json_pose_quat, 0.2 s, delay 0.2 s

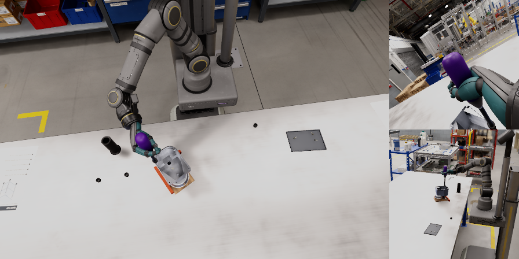R 503 -154 266, 44 87 -24, 89 -46 -3, 0, tips 13 44 100, 20 46 102, 4 36 100. Base. Camera 757 -41 870, -46 0 -89, 9 100 -4
{"arm": {"position": [0.503, -0.154, 0.266], "rotation": [0.330, -0.678, -0.403, -0.519], "gripper": 0.000, "thumb": [0.013, 0.044, 0.100], "index": [0.020, 0.046, 0.102], "middle": [0.004, 0.036, 0.100]}, "base": [0.000, 0.000, 0.000]}

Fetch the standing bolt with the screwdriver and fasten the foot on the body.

{"arm": {"position": [0.503, -0.154, 0.262], "rotation": [0.333, -0.677, -0.400, -0.521], "thumb": [0.016, 0.068, 0.085], "index": [0.017, 0.031, 0.095], "middle": [0.004, 0.033, 0.100]}}
